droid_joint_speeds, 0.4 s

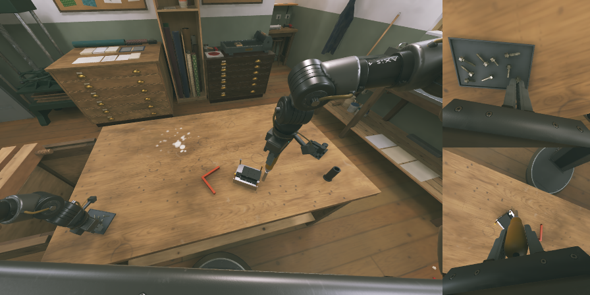R joints 114 25 -113 117 -69 14 132, 467 -175 363, 0 1 -100, -75 67 0, 35. L joints 59 74 -119 89 -31 -8 -93, 288 588 24, 0 1 -100, -28 -96 -1, 4. Torso joints 864. Base. Camera 129 3 797, 66 2 -75, 3 -100 0

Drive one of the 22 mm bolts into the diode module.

[0.00, 0.00, 0.00, -0.01, 0.00, 0.00, -0.01, 1.00, 0.12, 0.15, 0.10, 0.31, -0.08, 0.00, -0.07, 1.00, 0.000, 0.000, 0.000, 0.000]
